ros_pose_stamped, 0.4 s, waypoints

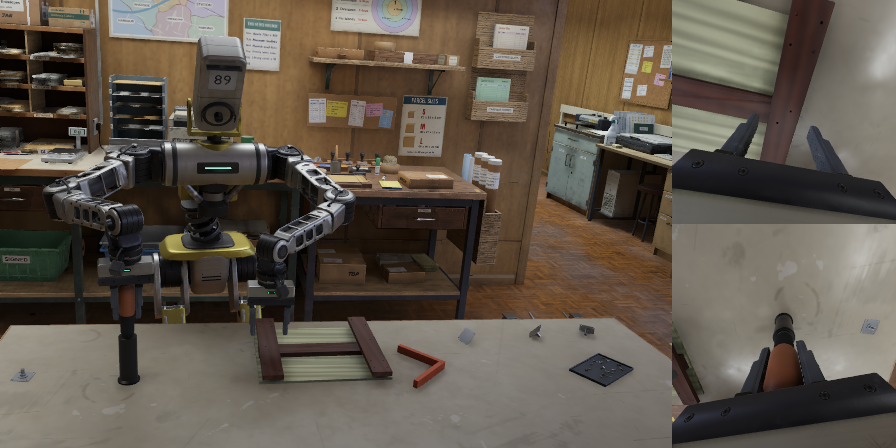R 549 -269 924, 0 0 -100, -1 -100 0, 35. L 507 60 830, 0 0 -100, -17 -99 0, 67. Base. Camera 1876 -308 1515, -90 34 -28, 34 94 6
right_pose: {position: {x: 0.5488, y: -0.2691, z: 0.9237}, orientation: {x: 1.000, y: -0.003, z: 0.000, w: 0.002}}
right_gripper: {position: 0.0346}
left_pose: {position: {x: 0.5068, y: 0.0600, z: 0.8302}, orientation: {x: 0.996, y: -0.085, z: 0.000, w: 0.002}}
left_gripper: {position: 0.0675}
base: {forward: 0.0000, left: 0.0000, turn_left: 0.000}

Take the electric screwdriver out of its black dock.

right_pose: {position: {x: 0.5481, y: -0.2703, z: 0.9357}, orientation: {x: 1.000, y: -0.003, z: 0.000, w: 0.002}}
right_gripper: {position: 0.0246}
left_pose: {position: {x: 0.4995, y: 0.0768, z: 0.8389}, orientation: {x: 0.978, y: -0.207, z: 0.000, w: 0.002}}
left_gripper: {position: 0.0725}
